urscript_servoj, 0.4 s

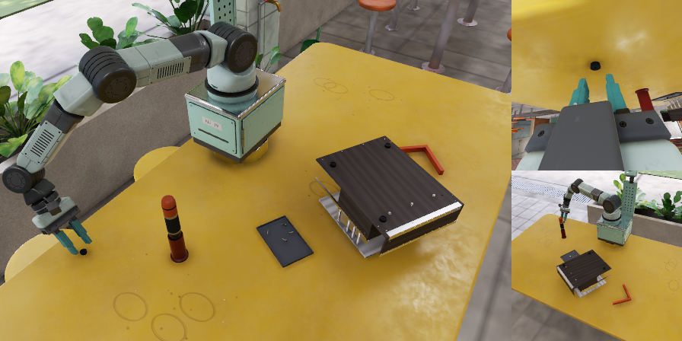R joints 101 76 -16 63 54 67 40, -75 -605 41, 56 0 -83, 0 100 0, 31. Camera 673 -879 911, -42 60 -68, 82 57 0
servoj([1.7596, 1.3273, -0.2869, 1.0910, 0.9396, 1.1781, 0.6977])
rq_move(170)

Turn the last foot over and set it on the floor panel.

servoj([1.7610, 1.3393, -0.2856, 1.0832, 0.9415, 1.1740, 0.6945])
rq_move(180)
